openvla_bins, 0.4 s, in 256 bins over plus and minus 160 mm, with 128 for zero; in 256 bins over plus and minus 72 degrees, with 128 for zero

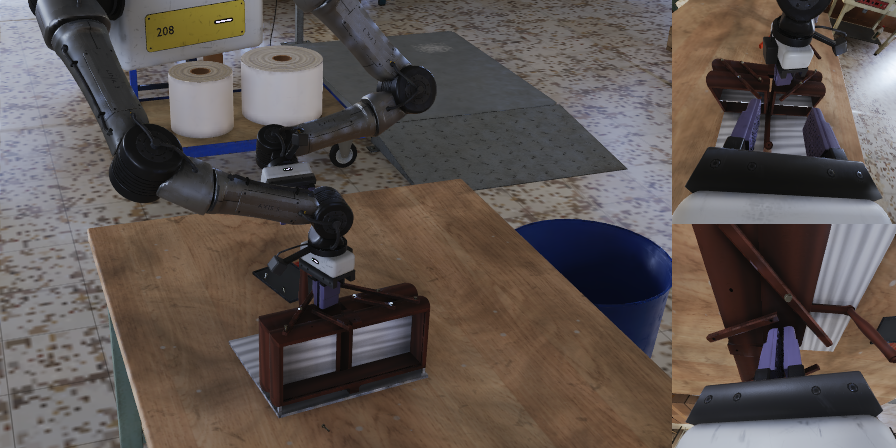R -18 134 1893, -2 89 46, -65 -36 67, 5. L -70 -24 1985, 31 73 -60, -94 14 -31, 54. Base. Camera 1174, 2 -89 -46

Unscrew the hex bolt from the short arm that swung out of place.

128 128 128 126 209 170 0 128 128 128 128 128 128 147 128 128 128
